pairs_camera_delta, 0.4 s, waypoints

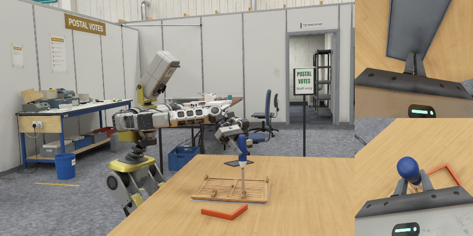R 261 135 1494, 49 73 -48, -77 11 -63, 33. L 393 244 2215, 4 99 12, -57 -7 82, 4. Base. Camera 529, -4 -99 -12

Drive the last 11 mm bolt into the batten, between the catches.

R: position x=+0 y=+3 z=+1 grip=-9 | L: position x=+0 y=+1 z=+0 grip=+1
